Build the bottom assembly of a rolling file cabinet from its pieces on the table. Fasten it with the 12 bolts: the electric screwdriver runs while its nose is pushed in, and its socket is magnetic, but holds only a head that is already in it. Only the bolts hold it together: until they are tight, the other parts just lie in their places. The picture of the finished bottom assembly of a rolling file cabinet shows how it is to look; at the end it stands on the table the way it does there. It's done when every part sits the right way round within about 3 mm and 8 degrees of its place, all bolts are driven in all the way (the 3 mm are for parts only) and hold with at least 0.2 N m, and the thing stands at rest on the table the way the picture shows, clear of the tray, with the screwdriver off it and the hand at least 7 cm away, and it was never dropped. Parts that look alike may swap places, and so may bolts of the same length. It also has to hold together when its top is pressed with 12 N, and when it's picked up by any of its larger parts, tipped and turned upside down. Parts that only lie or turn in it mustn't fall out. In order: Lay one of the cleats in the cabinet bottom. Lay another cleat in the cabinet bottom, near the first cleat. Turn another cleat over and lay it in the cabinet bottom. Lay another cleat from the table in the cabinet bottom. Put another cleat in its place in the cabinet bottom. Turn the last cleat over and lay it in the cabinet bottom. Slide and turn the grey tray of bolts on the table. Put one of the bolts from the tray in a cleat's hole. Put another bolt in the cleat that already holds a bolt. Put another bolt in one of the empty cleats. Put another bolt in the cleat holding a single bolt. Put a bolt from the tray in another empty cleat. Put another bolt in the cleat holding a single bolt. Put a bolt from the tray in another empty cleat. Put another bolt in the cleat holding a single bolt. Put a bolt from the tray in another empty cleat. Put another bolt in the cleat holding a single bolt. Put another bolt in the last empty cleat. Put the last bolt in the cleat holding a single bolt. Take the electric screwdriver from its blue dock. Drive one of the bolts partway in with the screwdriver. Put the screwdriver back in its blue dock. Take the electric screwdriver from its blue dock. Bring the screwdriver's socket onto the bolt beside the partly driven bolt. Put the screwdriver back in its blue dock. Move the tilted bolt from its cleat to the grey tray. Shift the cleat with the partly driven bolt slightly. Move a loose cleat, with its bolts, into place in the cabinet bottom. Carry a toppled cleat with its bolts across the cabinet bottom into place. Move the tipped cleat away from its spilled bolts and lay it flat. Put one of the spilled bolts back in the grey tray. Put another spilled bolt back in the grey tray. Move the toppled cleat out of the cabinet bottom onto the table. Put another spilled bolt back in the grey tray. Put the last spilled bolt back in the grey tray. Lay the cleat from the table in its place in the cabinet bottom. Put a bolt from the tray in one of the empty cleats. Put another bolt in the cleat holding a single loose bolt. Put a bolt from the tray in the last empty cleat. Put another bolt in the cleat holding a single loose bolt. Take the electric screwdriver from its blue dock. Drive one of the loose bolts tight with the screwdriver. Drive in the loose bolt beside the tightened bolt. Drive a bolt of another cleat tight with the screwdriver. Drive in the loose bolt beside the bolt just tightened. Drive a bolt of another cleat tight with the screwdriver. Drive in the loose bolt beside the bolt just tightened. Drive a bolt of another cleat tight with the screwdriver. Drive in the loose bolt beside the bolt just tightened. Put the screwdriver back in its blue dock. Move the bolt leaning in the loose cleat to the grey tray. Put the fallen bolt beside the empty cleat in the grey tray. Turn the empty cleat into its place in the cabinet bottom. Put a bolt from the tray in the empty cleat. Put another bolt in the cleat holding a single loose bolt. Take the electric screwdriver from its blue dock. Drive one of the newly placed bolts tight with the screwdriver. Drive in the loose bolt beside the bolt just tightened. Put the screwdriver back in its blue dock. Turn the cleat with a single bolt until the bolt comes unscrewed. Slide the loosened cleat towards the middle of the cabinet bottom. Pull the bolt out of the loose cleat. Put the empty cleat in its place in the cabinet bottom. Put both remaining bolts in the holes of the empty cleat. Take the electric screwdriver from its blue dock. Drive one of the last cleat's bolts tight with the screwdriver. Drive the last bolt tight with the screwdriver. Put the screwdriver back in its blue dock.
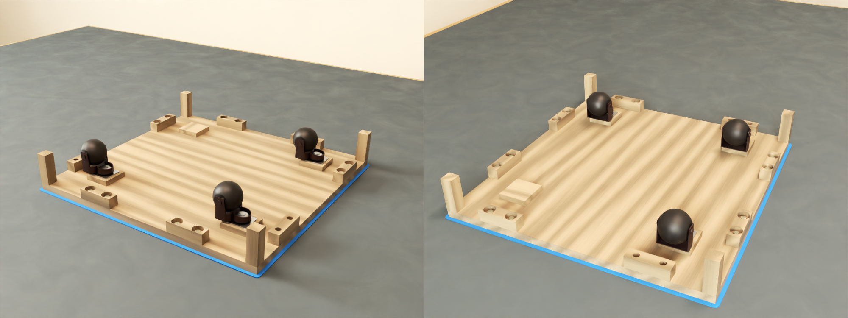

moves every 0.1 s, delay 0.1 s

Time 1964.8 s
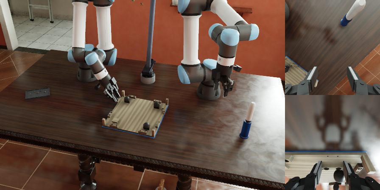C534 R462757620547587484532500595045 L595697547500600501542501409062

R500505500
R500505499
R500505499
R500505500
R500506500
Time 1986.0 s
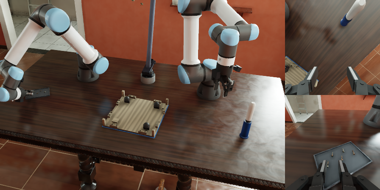C534 R324758639515550585598500483025 L595697547500600501542501409062

R501502509
R502503514
R503504518
R503505519
R503505517
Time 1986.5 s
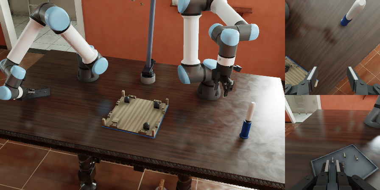C534 R325760647515550585598500482012 L595697547500600501542501409062

R502506511
R501506505
R501505502500501500500
R500503501
R500502500
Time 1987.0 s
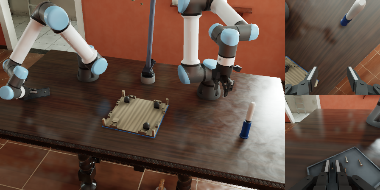C534 R326762651516550585598500481012 L595697547500600501542501409062

hold
hold
R500500500500500500488
hold
hold
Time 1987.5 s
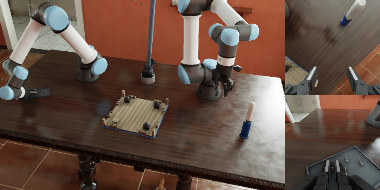C534 R326763650516550585598500481006 L595697547500600501542501409062

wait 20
R500499500
R500497500
R500494500500499500500
R504491498498498501500
R510489495496496501500
